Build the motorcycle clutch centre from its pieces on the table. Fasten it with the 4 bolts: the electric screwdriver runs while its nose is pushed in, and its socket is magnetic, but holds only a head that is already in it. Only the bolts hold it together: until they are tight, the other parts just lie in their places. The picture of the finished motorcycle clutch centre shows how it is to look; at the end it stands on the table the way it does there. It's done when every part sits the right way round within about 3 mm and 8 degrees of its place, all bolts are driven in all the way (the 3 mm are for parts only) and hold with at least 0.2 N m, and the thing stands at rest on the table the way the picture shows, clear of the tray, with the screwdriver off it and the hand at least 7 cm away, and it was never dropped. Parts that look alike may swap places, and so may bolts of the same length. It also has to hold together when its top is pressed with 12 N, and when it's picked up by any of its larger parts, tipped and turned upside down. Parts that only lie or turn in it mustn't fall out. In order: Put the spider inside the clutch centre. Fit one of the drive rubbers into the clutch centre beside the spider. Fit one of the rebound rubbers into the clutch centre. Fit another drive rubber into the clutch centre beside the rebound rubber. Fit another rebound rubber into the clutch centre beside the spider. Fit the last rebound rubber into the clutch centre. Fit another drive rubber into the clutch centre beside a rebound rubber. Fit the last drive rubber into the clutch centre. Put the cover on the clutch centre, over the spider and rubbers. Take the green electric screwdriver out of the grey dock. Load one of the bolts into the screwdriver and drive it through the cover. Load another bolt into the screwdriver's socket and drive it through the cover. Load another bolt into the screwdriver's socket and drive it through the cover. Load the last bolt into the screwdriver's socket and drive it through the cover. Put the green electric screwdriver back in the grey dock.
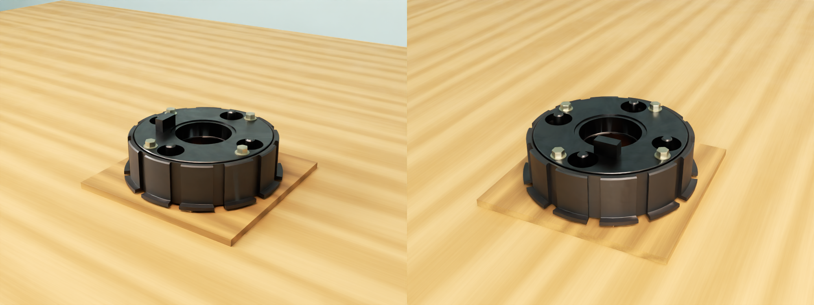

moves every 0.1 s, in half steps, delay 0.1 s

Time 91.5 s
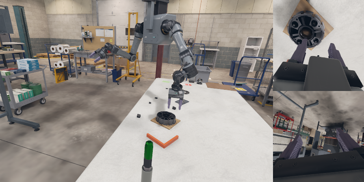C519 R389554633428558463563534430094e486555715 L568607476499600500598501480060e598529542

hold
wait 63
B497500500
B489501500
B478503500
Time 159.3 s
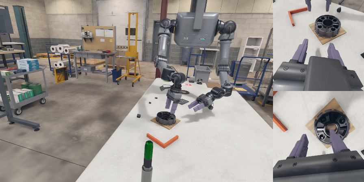C519 R559607467485599494472501596060e551543553 L598609482418551473481521596056e686557566

L488504540485512470500
L488502540487514470500e503504523
L486502540487514470500
L484502541487516468500
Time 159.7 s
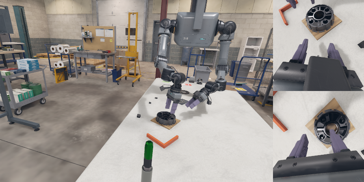C519 R559607467485599494472501596060e551543553 L595610490429565474497534594056e687558572

L488502540489516469500
L489502538490518471500
L487502538490518471500
L487502538490518471500
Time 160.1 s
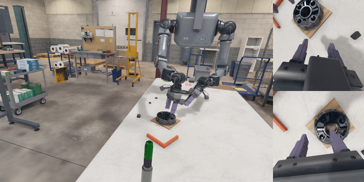C519 R559607467485599494472501596060e551543553 L593610498441577476515540591056e688558572

L486502542493520470500
L486502542495520470500
L486500540494520472500
L488500542494522472500
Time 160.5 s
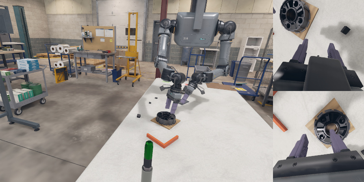C519 R559607467485599494472501596060e551543553 L590611507456587479537539584056e688558568

L488500542497522470500
L486500542499522471500
L486502540500522473500
L491506537500520475500
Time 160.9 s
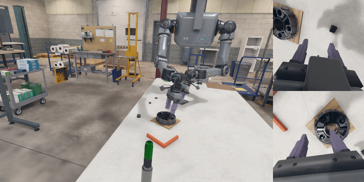C519 R558607467485599494472501596060e551543553 L587611517475595484561529574056e681557564

L493510531501518480500
L494518523501512486500
L496522516500508490500
L501524506
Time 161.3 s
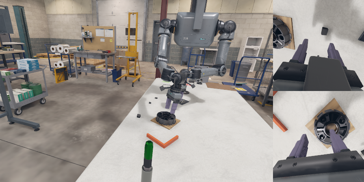C519 R559607467485599494472501596060e551543553 L586614523485598486571521567056e676556562

L500524502500502498500
L500520498
L500514498
L500508500
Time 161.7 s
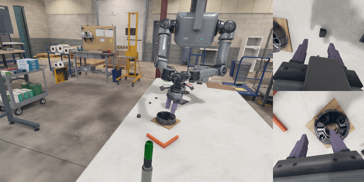C519 R559607467485599494472501596060e551543553 L586618523486598486572520567056e676556560

hold
hold
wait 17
L500502500
L500506500500500500474
